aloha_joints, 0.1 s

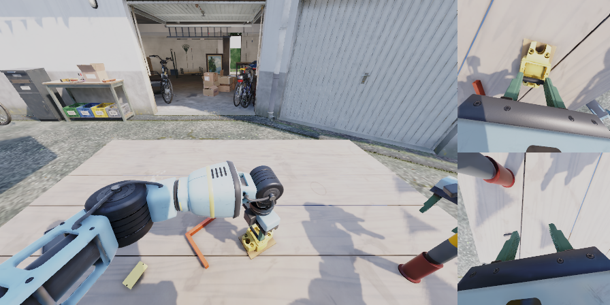R joints 106 74 -79 65 88 -90 -120, 477 -643 141, -1 1 -100, 94 34 -1, 60. L joints 105 -3 -89 76 -102 88 17, 477 -89 79, 0 0 -100, -88 -47 0, 43. Torso joints 401. Base. Camera 204 0 565, 83 0 -56, 0 -100 0
[1.832, -0.052, -1.559, 1.321, -1.784, 1.540, 0.299, 0.39, 1.856, 1.298, -1.386, 1.135, 1.535, -1.565, -2.091, 0.55, 0.401, 0.000, 0.000, 0.000]

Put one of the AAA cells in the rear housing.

[1.833, -0.051, -1.559, 1.323, -1.783, 1.540, 0.298, 0.36, 1.798, 1.380, -1.384, 1.132, 1.556, -1.510, -2.166, 0.51, 0.401, 0.000, 0.000, 0.000]
